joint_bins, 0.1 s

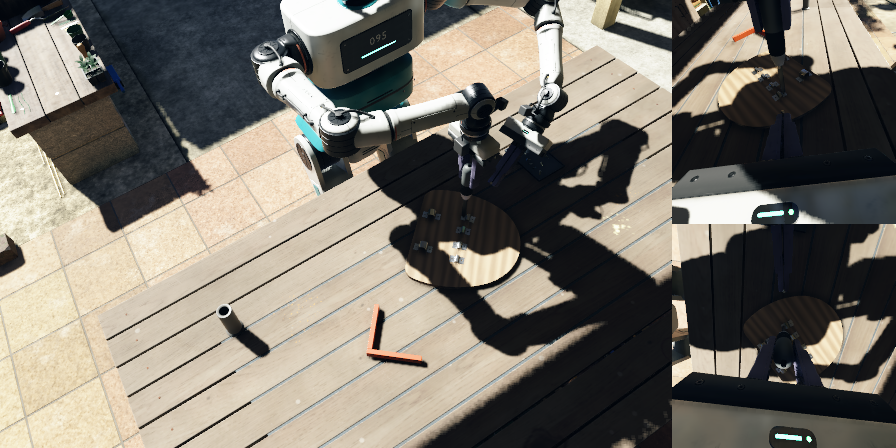R joints 93 2 -93 78 -87 88 -14, 454 53 180, 0 0 -100, 100 0 0, 31. L joints 52 65 -79 100 -57 42 -74, 437 164 69, 13 -76 -63, -98 -18 1, 2. Torso joints 367. Base. Camera 1113 -584 1287, -54 21 -81, 51 85 -12

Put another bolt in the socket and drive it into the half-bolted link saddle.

128 128 128 128 128 128 128 43 121 113 134 111 140 139 107 0 128 128 128 128
